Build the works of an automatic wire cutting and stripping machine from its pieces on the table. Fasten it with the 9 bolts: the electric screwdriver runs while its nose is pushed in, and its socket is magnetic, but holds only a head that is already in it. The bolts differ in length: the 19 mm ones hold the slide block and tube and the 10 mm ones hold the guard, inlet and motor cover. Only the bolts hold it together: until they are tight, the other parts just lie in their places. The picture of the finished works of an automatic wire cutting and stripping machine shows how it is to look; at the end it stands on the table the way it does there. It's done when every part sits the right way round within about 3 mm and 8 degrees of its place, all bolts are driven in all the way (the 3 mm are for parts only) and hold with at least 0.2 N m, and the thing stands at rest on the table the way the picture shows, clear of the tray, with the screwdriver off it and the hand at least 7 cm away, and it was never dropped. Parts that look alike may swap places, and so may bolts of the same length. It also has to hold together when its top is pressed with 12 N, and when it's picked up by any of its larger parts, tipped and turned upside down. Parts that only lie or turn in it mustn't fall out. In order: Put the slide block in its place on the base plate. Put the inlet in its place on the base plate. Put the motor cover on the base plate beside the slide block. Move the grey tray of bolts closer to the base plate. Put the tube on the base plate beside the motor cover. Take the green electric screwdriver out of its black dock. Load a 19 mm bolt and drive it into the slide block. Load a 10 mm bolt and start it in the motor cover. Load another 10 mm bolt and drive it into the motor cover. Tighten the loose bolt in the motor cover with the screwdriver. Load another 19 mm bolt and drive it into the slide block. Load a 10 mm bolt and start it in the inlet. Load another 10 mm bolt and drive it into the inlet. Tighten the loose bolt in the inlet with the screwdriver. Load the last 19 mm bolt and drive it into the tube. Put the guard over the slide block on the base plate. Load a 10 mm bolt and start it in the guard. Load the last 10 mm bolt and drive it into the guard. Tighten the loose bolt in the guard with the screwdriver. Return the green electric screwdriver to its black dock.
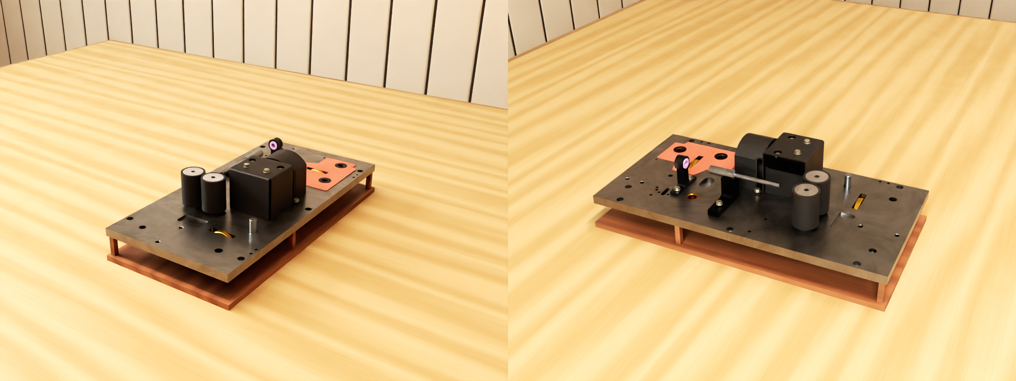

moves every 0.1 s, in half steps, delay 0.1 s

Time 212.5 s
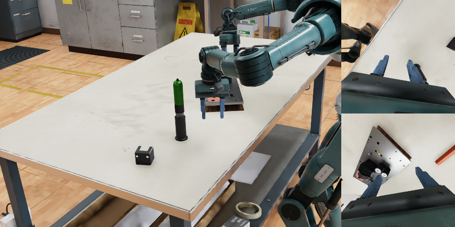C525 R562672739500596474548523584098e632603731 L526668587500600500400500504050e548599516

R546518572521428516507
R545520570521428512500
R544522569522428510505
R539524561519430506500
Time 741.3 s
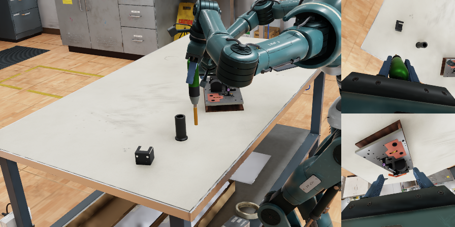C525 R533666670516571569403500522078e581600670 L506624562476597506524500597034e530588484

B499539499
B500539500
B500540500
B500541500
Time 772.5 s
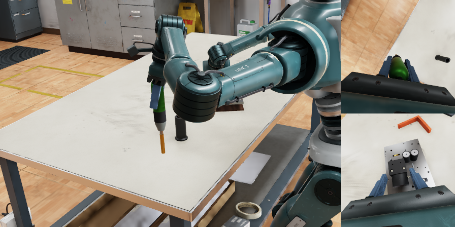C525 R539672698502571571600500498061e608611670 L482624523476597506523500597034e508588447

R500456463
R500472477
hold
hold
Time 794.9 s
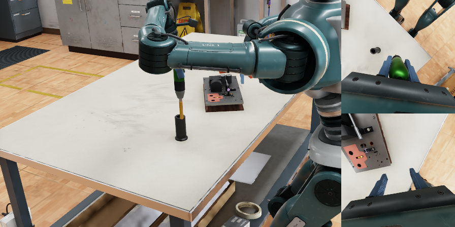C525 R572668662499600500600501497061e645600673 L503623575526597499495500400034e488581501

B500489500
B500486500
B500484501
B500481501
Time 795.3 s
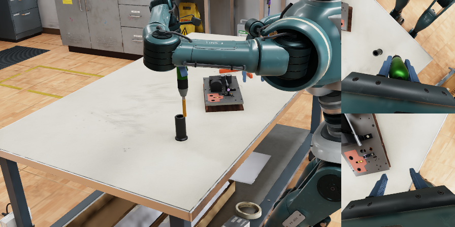C525 R575667667499600500600501497061e648599678 L505623580526597499495500400034e491581506

B500479500
B500477500
B500474501
B500472501
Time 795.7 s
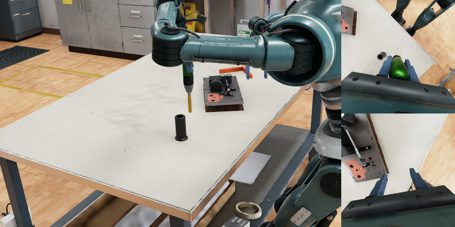C525 R580667675499600500600501497061e653599687 L511623588526597499496500400034e497581515

B500470500
B500469500
B500467501
B500466501
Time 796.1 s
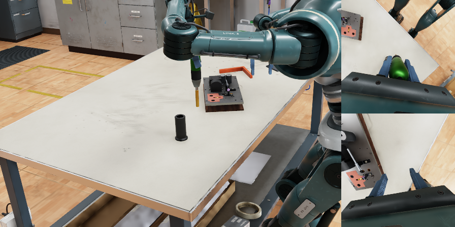C525 R588667689499600500600501497061e660599698 L519623601526597499496500400034e504581526

B500464501
B500463501
B500462501
B500462500
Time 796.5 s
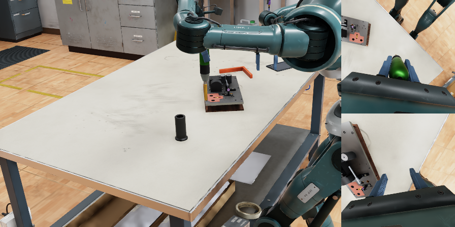C525 R597667702499600500600501498061e669599712 L528623615526597499496500400034e513581539

B500461500
B500461501
B501460501
B501460501
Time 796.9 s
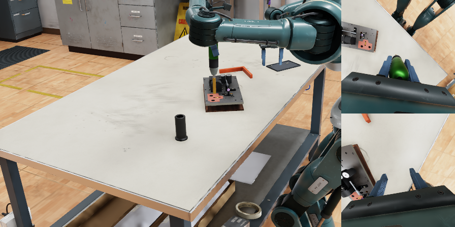C525 R604667715499600500600501498061e678599727 L536623628526597499496500400034e522581554

B500461501
B500461501
B500461501
B500462501
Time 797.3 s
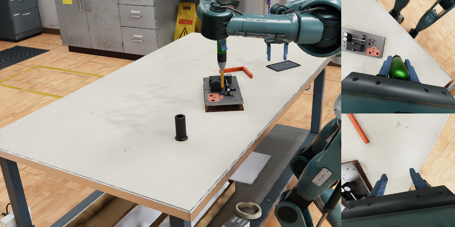C525 R613667730499600500600501498061e686599742 L544623642526597499496500400034e531581568

B500464500
B500465500
B500466501
B500467501
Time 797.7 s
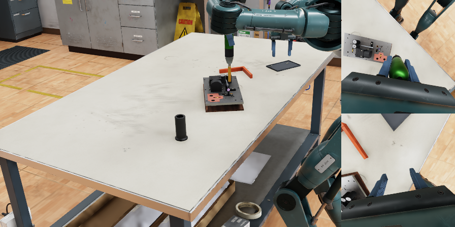C525 R621667743499600500600501498061e694599755 L553623655526597499497500400034e539581581

B500469500
B500471500
B500473501
B500475501
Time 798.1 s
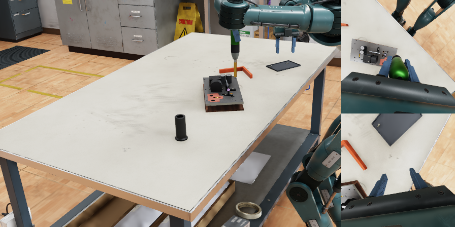C525 R627668754499600500600501499061e701599766 L559623666526597499497500400034e546581592

B500477501
B500479500
B500482500
B500485500
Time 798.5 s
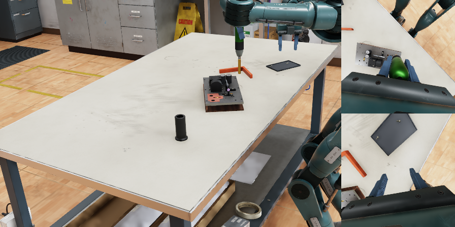C525 R633668762499600500600501499061e705599774 L565623674526597499497500400034e551581600

B500487500
B500490500
B500492500
B500495500
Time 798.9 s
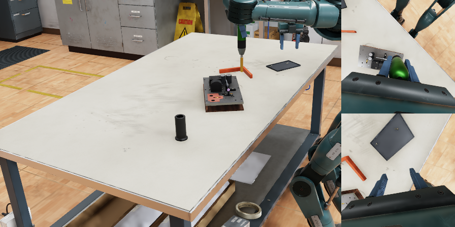C525 R635668766499600500600501499061e708599778 L567623678526597499497500400034e553581604

hold
hold
hold
hold
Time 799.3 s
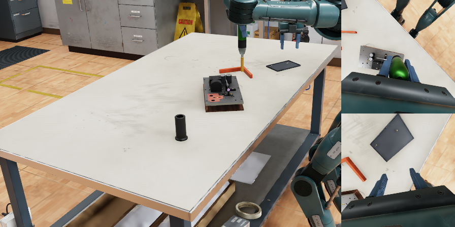C525 R635667766499600500600501499061e708599778 L567623678526597499497500400034e554581604

hold
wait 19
R500502507500496500494
R500504521500484500500
R502508533500468500487
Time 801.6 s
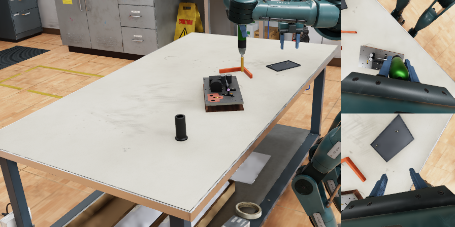C525 R635668769499600500600501507051e708599778 L567623678526597499497500400034e554581604

R505516547500452500500
R507522557500438500493
R506528561500430500500
R506532561500426500493
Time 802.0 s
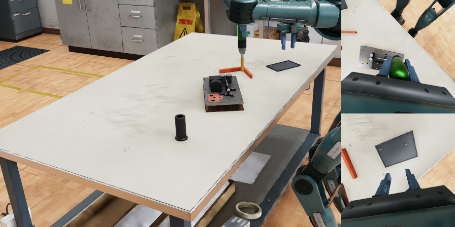C525 R636672780500600500589500546040e709600778 L567623678526597499497500400034e554581604

R507534557500426500500
R507536552502428501493
R505538547502432501500
R503538539500442500500
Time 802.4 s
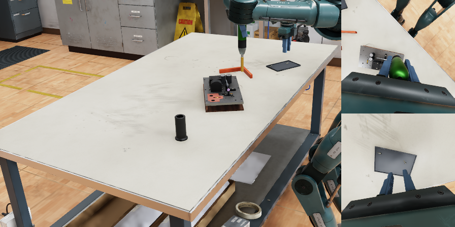C525 R637681792500600500553500585026e707602778 L567623678526597499497500400034e554581604

R504534525500458500500
R506526513502476501500
R504512505502490501500
hold
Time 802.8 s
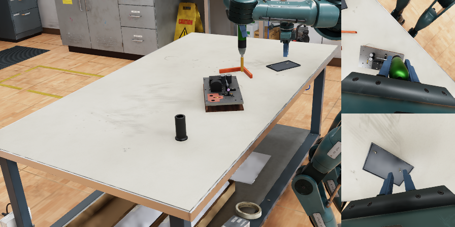C525 R638686795500600500534500594026e706604778 L567623678526597499497500400034e554581604

hold
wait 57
R500504500500500500492
R499520502
R498538503500498500487
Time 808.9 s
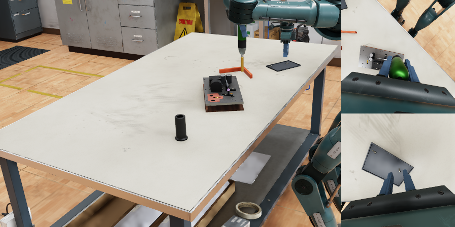C525 R638688796500600500534500594018e705604778 L567623678526597499497500400034e554581604

R499546502
R501542503e486510501
R501530503
R499518502
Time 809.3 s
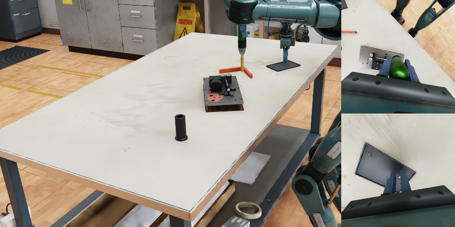C525 R638696796500600500533500594013e702607778 L567623678526597499497500400034e554581604

hold
R501504503500498500487
hold
hold
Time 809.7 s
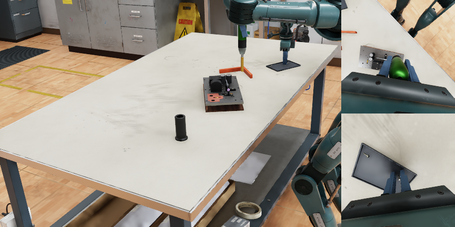C525 R638697796500600500532500595013e701607778 L567623678526597499497500400034e554581604

hold
hold
hold
R500502500
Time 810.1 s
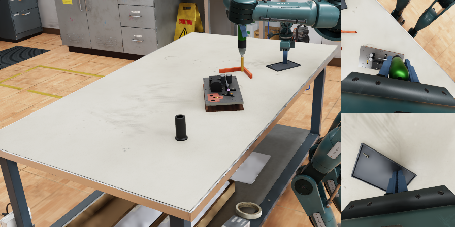C525 R638697797500600500532500595001e702607778 L567623678526597499497500400034e554581604

hold
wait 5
R498504499
hold
hold
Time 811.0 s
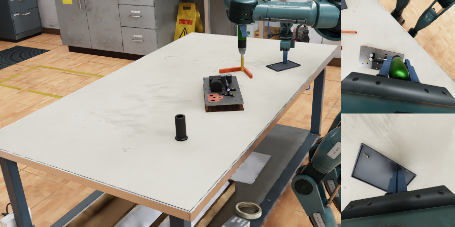C525 R638697797500600500533500595001e701607778 L567623678526597499497500400034e554581604

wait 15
R500500500
R499484497
R498462496499502502500
R491448488494510503500
R483448474486520508500
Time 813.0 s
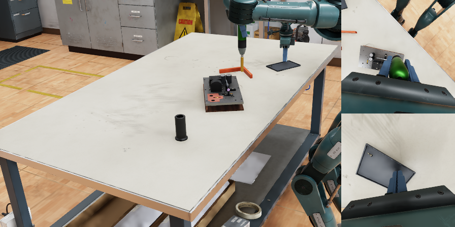C525 R637690795499600498535502593001e703605778 L567623678526597499497500400034e554581604

R471454449475536511500
R460460424464550514500
R453470409456556512500
R448476401451556509500
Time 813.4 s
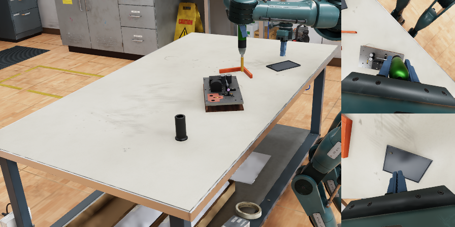C525 R629682780485596477563527573001e706604778 L567623678526597499497500400034e554581604

R445480399450554506500
R445480399450552503500
R444482397447548500500e485514498
R442484396446546494500
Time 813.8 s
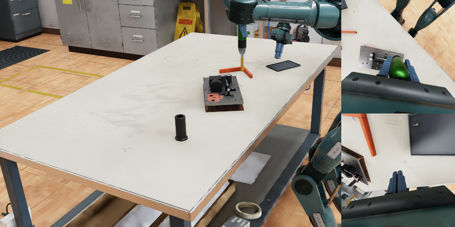C525 R615677755468579448584549522001e704607778 L567623678526597499497500400034e554580604

R445486399445542492500
R446486400445538492500
R447486399444534489500
R449488395442532485500 L502496501
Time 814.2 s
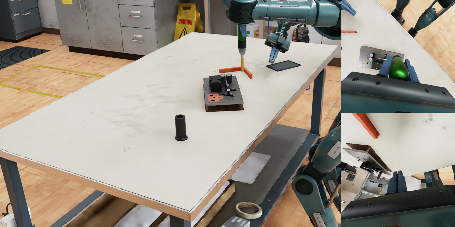C525 R605674735457559432588543482001e698614776 L567623678526597499497500400034e554580604

R448490397441528482500 L511494513
R446490400441524482500 L525490528
R450494409445520483500 L543490545
R456496420450516483500 L557492558
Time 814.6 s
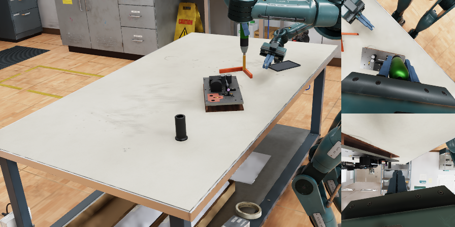C525 R593672713450533420587516452001e689627771 L572622684526597499497500400034e554579610

R462496437463510488500 L558496563
R470498455479506493500 L556502564500502500500
R482498476490502497500 L555508561
L558514556
